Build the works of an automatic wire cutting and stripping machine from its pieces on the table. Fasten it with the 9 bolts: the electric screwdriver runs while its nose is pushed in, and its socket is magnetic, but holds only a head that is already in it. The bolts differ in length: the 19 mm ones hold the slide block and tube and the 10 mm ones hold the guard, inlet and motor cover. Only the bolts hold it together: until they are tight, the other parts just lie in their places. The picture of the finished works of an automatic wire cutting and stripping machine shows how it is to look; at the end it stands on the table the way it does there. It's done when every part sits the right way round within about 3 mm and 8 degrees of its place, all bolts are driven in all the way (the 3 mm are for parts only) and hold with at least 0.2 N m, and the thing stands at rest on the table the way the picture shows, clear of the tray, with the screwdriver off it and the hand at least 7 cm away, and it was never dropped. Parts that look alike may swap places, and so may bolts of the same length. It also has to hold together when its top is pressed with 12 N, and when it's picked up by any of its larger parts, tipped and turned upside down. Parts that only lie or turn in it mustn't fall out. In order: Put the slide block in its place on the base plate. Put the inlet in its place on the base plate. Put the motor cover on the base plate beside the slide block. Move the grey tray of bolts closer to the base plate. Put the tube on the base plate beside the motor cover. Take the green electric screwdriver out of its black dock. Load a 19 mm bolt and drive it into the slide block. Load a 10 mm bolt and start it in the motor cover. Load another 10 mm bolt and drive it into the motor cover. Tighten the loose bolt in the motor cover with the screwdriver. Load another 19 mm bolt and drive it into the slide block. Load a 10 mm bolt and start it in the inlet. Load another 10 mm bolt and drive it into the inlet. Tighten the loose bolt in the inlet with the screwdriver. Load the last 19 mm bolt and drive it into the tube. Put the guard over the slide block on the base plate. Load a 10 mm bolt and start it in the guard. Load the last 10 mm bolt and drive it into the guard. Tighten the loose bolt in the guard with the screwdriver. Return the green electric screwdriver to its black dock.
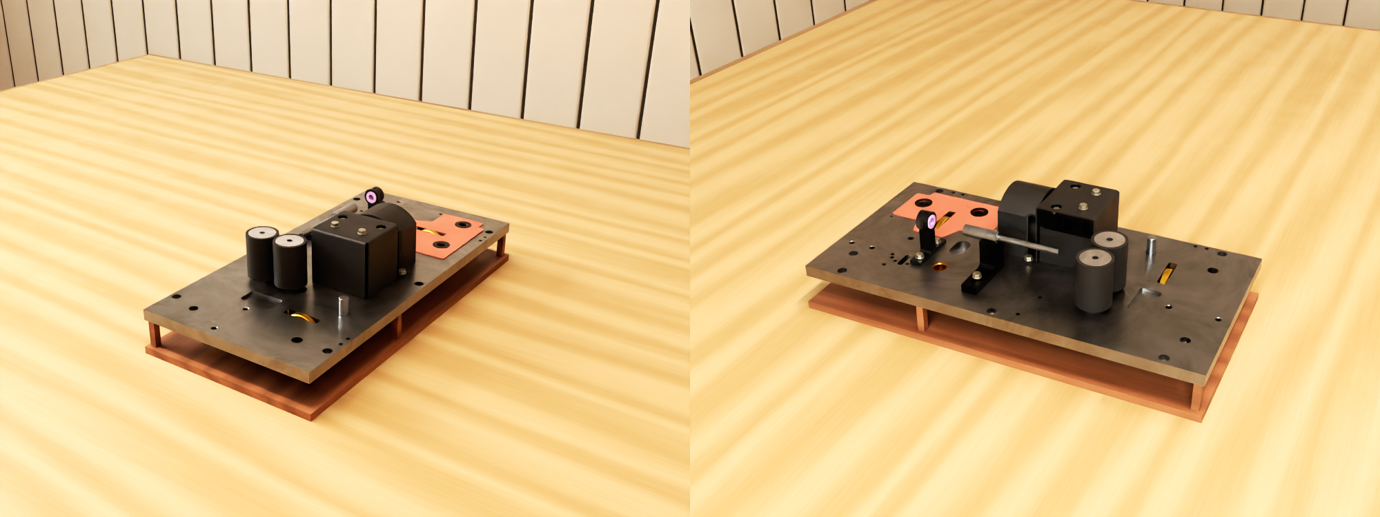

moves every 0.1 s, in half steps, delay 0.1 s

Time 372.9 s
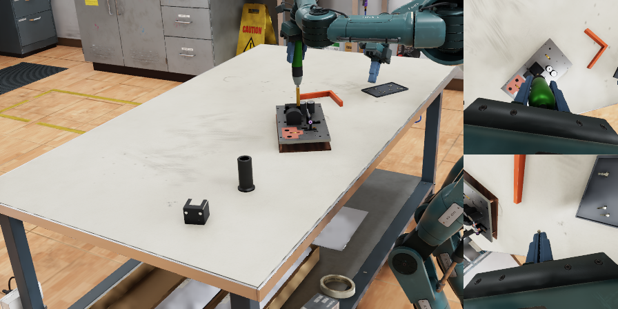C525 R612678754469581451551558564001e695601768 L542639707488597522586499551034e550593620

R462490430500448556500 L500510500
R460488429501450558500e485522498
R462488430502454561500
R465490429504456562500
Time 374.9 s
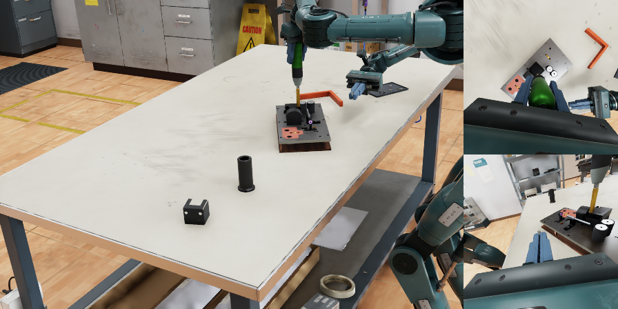C525 R586671704448521417415500553001e684631758 L542640707488597522586499551034e550593620

hold
L500510500
hold
hold
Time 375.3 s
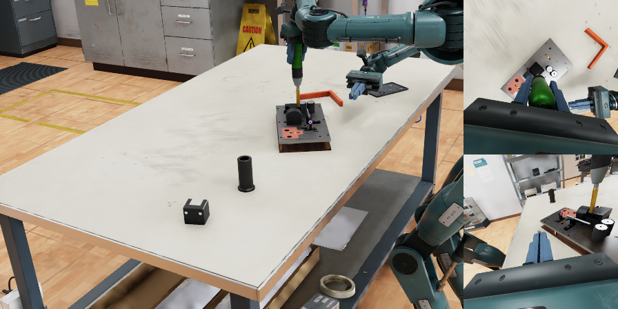C525 R586671704448521417415500553001e684631758 L542640707488597522586499551034e550594620

hold
L499510502
hold
hold
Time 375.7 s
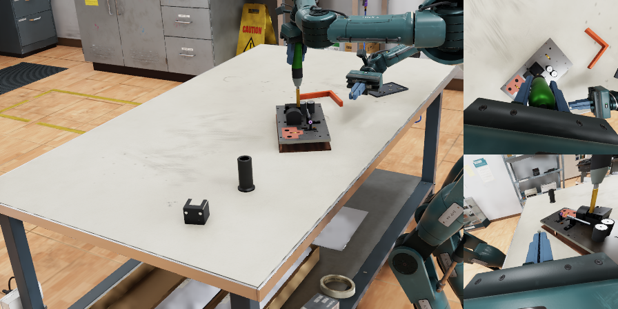C525 R586671704448521417415500553001e684631758 L542640707488597522586499551034e550594620

hold
hold
hold
hold
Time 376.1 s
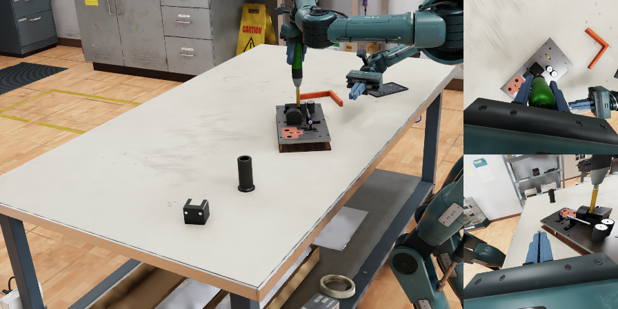C525 R586671704448521417415500553001e684631758 L542640707488597522586499551034e550594620

L500508500
hold
hold
hold
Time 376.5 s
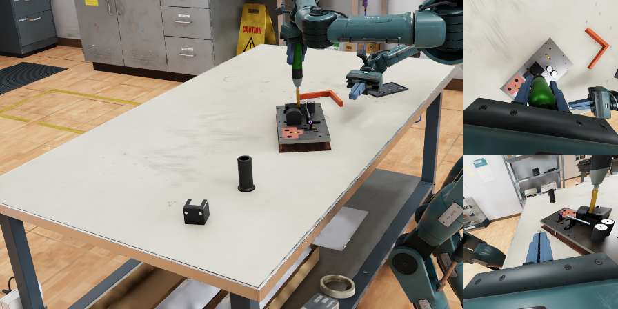C525 R586671704448521417415500553001e684631758 L542640707488597522586499551034e550594620

hold
L502508501
hold
hold
